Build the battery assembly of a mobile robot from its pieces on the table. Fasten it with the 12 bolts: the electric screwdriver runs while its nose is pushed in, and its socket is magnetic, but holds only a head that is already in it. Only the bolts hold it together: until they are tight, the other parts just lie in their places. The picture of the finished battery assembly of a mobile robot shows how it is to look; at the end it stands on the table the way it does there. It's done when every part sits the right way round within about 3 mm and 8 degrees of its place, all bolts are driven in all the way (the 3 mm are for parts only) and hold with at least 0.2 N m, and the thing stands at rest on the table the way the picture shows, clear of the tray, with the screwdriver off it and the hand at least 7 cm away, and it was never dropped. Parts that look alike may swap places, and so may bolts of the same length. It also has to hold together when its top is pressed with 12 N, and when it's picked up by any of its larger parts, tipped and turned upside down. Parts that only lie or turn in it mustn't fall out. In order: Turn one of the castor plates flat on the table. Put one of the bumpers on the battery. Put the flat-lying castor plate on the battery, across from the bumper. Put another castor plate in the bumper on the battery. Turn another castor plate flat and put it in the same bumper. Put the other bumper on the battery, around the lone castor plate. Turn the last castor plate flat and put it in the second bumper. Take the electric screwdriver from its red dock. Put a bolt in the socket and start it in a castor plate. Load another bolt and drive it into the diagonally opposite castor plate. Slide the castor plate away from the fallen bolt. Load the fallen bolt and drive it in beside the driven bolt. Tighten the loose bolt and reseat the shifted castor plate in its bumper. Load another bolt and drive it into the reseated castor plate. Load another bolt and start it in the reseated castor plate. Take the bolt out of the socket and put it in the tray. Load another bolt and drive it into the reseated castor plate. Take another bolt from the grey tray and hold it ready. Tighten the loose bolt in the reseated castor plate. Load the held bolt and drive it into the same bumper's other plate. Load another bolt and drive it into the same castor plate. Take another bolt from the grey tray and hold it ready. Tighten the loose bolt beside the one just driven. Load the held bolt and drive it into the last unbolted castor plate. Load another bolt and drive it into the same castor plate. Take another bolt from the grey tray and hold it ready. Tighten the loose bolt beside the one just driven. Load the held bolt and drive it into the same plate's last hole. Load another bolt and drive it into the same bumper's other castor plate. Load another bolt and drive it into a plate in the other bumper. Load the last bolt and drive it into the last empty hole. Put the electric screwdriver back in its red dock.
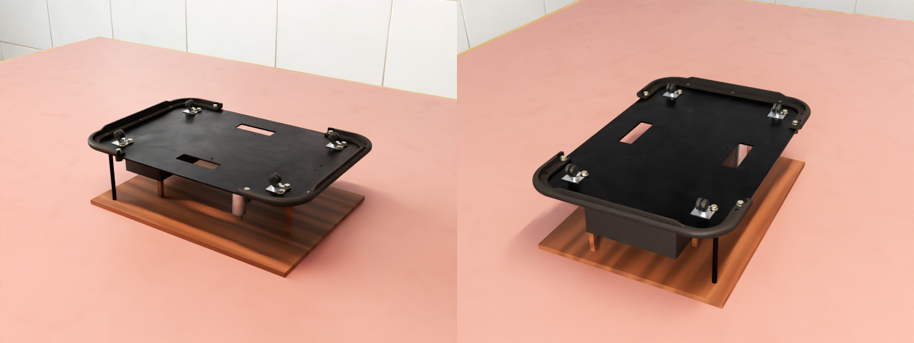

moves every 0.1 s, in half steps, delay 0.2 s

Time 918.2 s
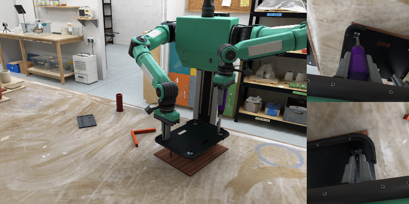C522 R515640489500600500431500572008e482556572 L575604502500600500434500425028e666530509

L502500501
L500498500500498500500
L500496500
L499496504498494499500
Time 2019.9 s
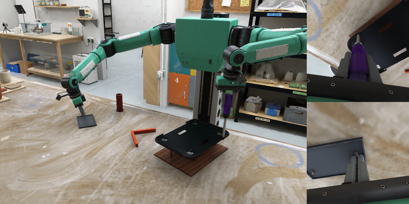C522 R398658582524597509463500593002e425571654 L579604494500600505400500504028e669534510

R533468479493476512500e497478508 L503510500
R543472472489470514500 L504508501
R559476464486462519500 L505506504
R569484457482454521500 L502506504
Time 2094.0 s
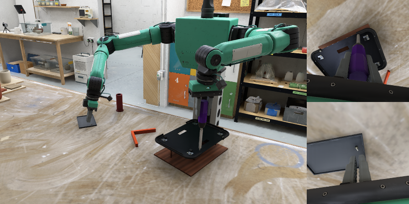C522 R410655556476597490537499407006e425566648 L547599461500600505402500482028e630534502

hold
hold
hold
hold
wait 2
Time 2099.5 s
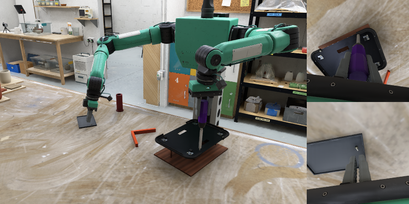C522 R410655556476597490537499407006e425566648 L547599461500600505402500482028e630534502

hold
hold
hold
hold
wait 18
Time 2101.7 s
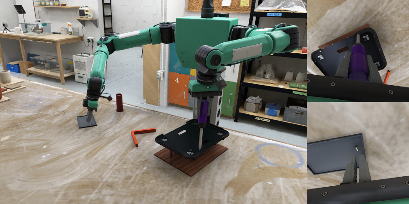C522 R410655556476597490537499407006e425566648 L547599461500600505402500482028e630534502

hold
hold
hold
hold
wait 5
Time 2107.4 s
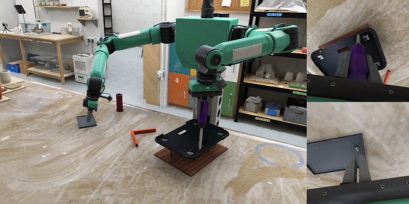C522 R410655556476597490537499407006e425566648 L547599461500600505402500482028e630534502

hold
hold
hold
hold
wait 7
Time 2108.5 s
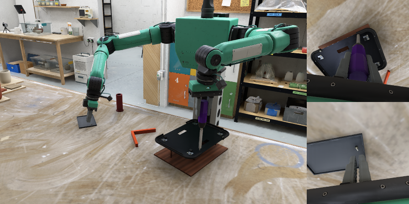C522 R410655556476597490537499407006e425566648 L547599461500600505402500482028e630534502

hold
hold
hold
hold
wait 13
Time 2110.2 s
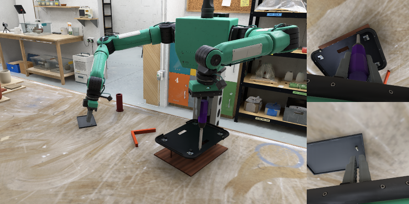C522 R410655556476597490537499407006e425566648 L547599461500600505402500482028e630534502

hold
hold
hold
hold
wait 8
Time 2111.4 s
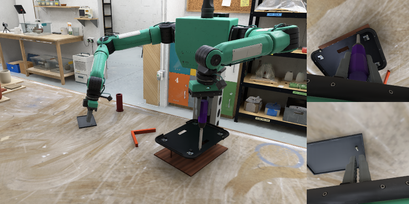C522 R410655556476597490537499407006e425566648 L547599461500600505402500482028e630534502

hold
hold
hold
hold
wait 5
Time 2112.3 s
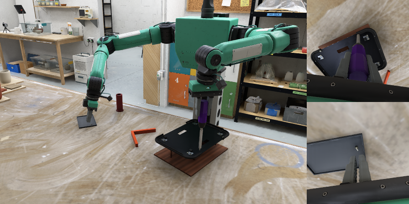C522 R410655556476597490537499407006e425566648 L547599461500600505402500482028e630534502

hold
hold
hold
hold
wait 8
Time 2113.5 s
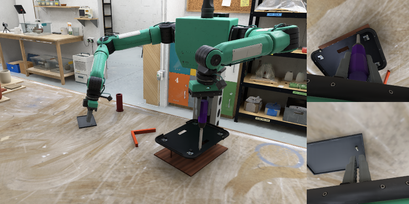C522 R410655556476597490537499407006e425566648 L547599461500600505402500482028e630534502

hold
hold
hold
hold
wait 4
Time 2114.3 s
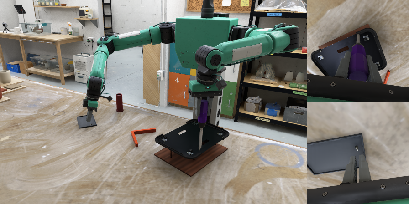C522 R410655556476597490537499407006e425566648 L547599461500600505402500482028e630534502

hold
hold
hold
hold
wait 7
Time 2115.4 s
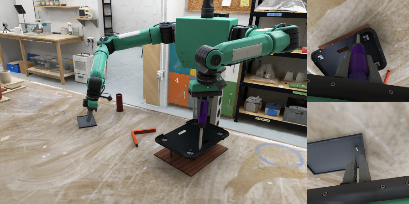C522 R410655556476597490537499407006e425566648 L547599461500600505402500482028e630534502

hold
hold
hold
hold
hold
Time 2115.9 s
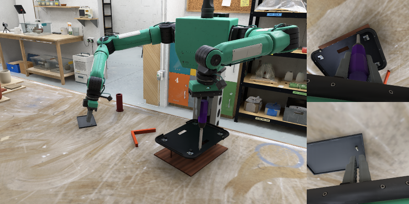C522 R410655556476597490537499407006e425566648 L547599461500600505402500482028e630534502

hold
hold
hold
hold
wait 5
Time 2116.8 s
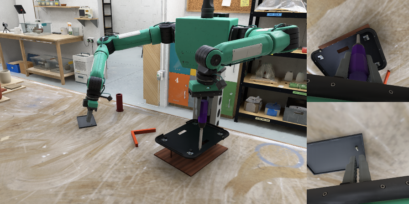C522 R410655556476597490537499407006e425566648 L547599461500600505402500482028e630534502

hold
hold
hold
hold
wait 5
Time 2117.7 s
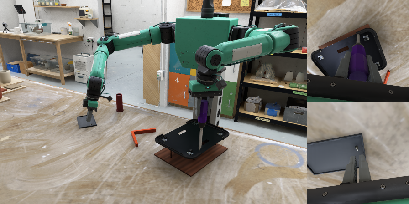C522 R410655556476597490537499407006e425566648 L547599461500600505402500482028e630534502

hold
hold
hold
hold
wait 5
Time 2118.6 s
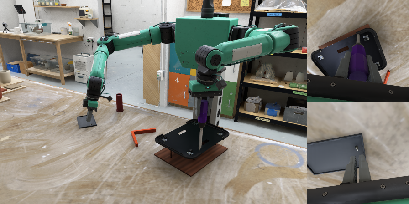C522 R410655556476597490537499407006e425566648 L547599461500600505402500482028e630534502

hold
hold
hold
hold
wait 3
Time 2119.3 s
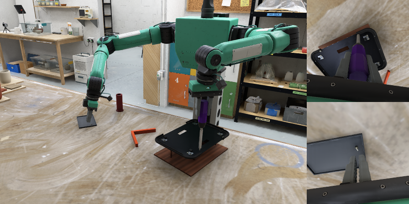C522 R410655556476597490537499407006e425566648 L547599461500600505402500482028e630534502

hold
hold
hold
hold
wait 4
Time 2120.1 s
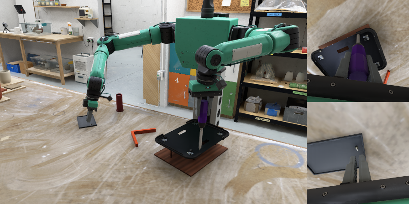C522 R410655556476597490537499407006e425566648 L547599461500600505402500482028e630534502

hold
hold
hold
hold
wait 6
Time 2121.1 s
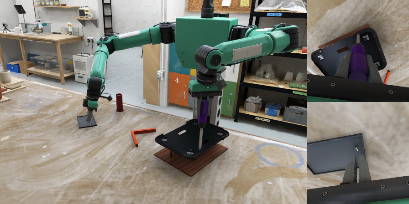C522 R410655556476597490537499407006e425566648 L547599461500600505402500482028e630534502

hold
hold
hold
hold
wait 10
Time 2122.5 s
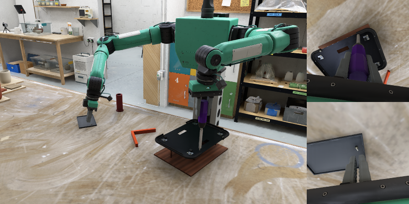C522 R410655556476597490537499407006e425566648 L547599461500600505402500482028e630534502

hold
hold
hold
hold
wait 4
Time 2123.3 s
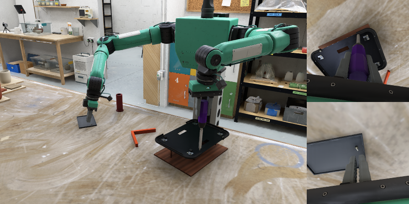C522 R410655556476597490537499407006e425566648 L547599461500600505402500482028e630534502

hold
hold
hold
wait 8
R503500502 L502498501
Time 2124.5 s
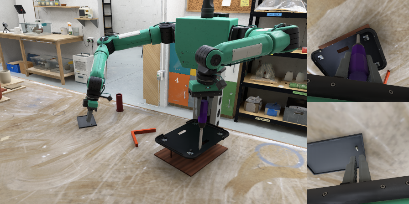C522 R410655556476597490537499407006e425566648 L547599461500600505402500482028e630534502

R503504502 L502502501
R504510501 L500506503
R504512501502502501500 L500508503
R504514501 L500508503
R503514500499502502500 L503508502
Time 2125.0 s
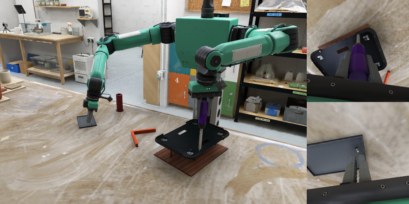C522 R411657556476597490537499407006e425567648 L547600461500600505402500482028e630534502

R502510501 L503504502
R502506501 L503500502
R503506502 L502500501
R502506504 L500502500
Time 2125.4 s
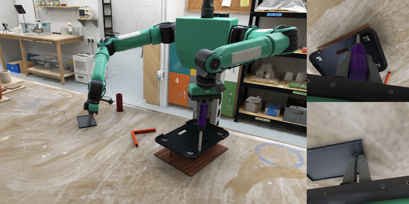C522 R411660556475596490536500407006e425568647 L547602462500600505402500482028e629535502

L502502501
R502506504501500498497 L505498504
L502496504
L498496503
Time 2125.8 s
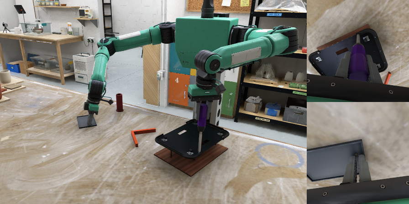C522 R411660556475596490536499407005e425568647 L547603462500600505402500482028e629536502

L496496502
R499498502500500500500 L500496503
hold
R502500501
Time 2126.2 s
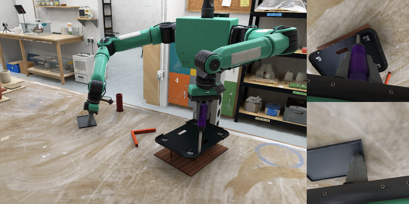C522 R411660556476596490536499407000e425568647 L546603462500600505402500482028e629535502

hold
L502496501
hold
hold
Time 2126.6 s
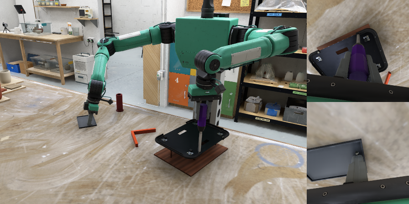C522 R411660556476596490536499407000e425568647 L547603462500600505402500482028e629535502

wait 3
L504496501
L507496500
L504496501499498502500
L498496503
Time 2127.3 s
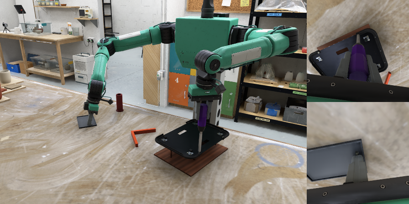C522 R411660556476596490536499407000e425568647 L547603462500600505402500482028e630535502

L497496500500500500500
L501496496
L506498499
L508498506
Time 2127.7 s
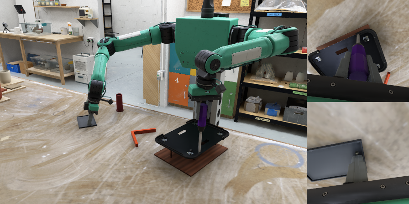C522 R411660556476596490536499407000e425568647 L547603461499600504402500482028e630535502

L505498506
L496498505
hold
L500500500
